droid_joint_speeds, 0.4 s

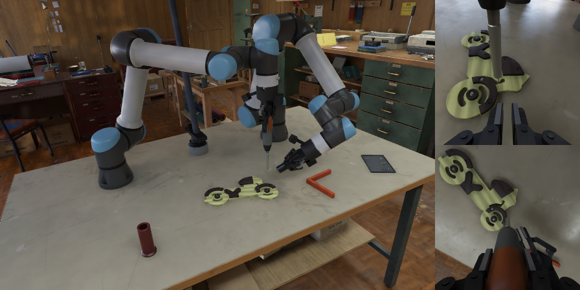R joints 43 22 75 98 90 9, 439 123 1026, 1 0 -100, -56 83 0, 35. L joints -9 18 118 96 49 39, 456 186 838, -40 -72 -57, -88 47 3, 10. Camera 1285 -443 1445, -83 35 -44, 42 90 -7

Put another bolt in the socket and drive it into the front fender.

[-0.08, -0.06, 0.21, 0.15, 0.00, -0.08, 0.99, 0.15, -0.73, 0.80, 1.10, 0.15, 1.39, 0.88]
